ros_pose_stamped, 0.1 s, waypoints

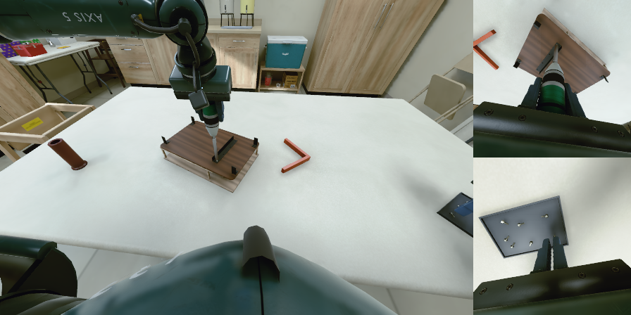R 375 -583 36, 0 0 -100, -53 85 0, 6. L 459 109 230, 34 -1 -94, 0 100 -1, 37. Base. Head 6 45. Camera 110 9 436, 70 7 -71, 10 -99 0
right_pose: {position: {x: 0.3747, y: -0.5826, z: 0.0361}, orientation: {x: -0.274, y: 0.962, z: -0.001, w: 0.002}}
right_gripper: {position: 0.0060}
left_pose: {position: {x: 0.4594, y: 0.1086, z: 0.2296}, orientation: {x: 0.001, y: 0.985, z: -0.004, w: 0.173}}
left_gripper: {position: 0.0375}
base: {forward: 0.0000, left: 0.0000, turn_left: 0.000}
head: {pan: 0.104, tilt: 0.784}

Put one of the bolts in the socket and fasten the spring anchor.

right_pose: {position: {x: 0.3748, y: -0.5826, z: 0.0371}, orientation: {x: -0.274, y: 0.962, z: -0.001, w: 0.002}}
right_gripper: {position: 0.0080}
left_pose: {position: {x: 0.4596, y: 0.1085, z: 0.2288}, orientation: {x: 0.002, y: 0.985, z: -0.004, w: 0.172}}
left_gripper: {position: 0.0004}
base: {forward: -0.0006, left: 0.0008, turn_left: 0.001}
head: {pan: 0.107, tilt: 0.787}
